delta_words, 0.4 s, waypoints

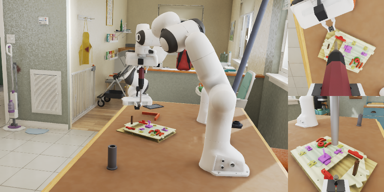R -15 467 1828, 18 16 -97, -98 0 -18, 2. L -5 232 1775, 1 100 1, 99 -1 -16, 34. Camera 590, 1 22 98, 100 -4 0

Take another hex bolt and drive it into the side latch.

R right 3 up 6 away 7 tipnear 4 close 2 L left 4 up 9 away 39 tipaway 0 close 34
